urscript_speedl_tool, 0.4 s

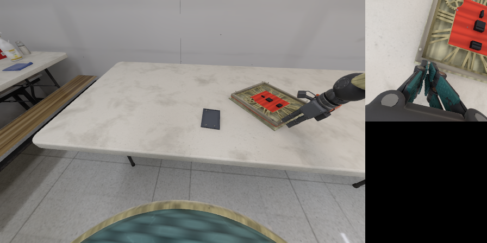R 494 437 448, -17 94 31, 87 0 49, 6. Base. Head 6 44. Camera 1263, 0 70 71, 100 0 0

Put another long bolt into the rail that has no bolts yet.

speedl(in_tool([-0.002, 0.001, 0.005, 0.00, 0.00, 0.00]), a=5)
rq_move(255)
set_base([0.000, 0.000, 0.000])
set_head([0.00, 0.00])
